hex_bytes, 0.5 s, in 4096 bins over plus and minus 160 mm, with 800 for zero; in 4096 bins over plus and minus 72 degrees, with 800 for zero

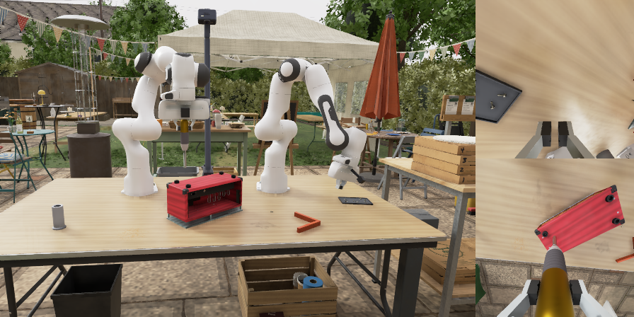R -211 138 1315, 0 100 3, 97 -1 25, 34. L 496 425 1509, -28 96 -7, -76 -26 -59, 8. Camera 1281, 0 19 98, 100 -2 0

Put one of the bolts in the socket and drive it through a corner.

81259198C800800800B417763A48EA98C8099A4E36
